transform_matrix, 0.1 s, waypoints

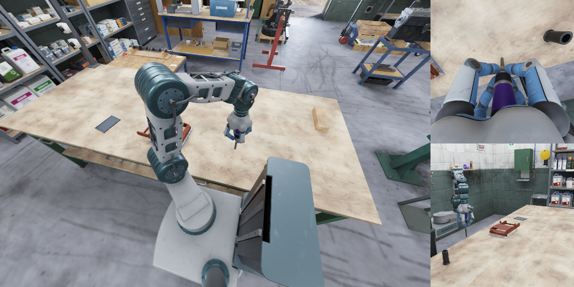R -31 -364 218, -2 -1 -100, -46 89 1, 21, tips 0 -20 156, 19 0 156, 0 20 156, -19 0 155. Base. Head -75 54. Camera -42 92 773, 15 -57 -81, -97 -26 0
matrix: -0.889 -0.456 -0.023 -0.031 -0.456 0.890 -0.005 -0.364 0.023 0.006 -1.000 0.218; gripper: 0.021; thumb: 0.000 -0.020 0.156; index: 0.019 0.000 0.156; middle: 0.000 0.020 0.156; ring: -0.019 0.000 0.155
base: 0.000 0.000 0.000
head: -1.310 0.942

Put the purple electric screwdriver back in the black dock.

matrix: -0.889 -0.458 -0.021 -0.031 -0.458 0.889 -0.009 -0.364 0.023 0.001 -1.000 0.218; gripper: 0.005; thumb: 0.000 0.002 0.143; index: -0.018 0.002 0.128; middle: -0.001 -0.019 0.126; ring: 0.017 0.002 0.130
base: -0.034 0.000 0.000
head: -1.302 0.940
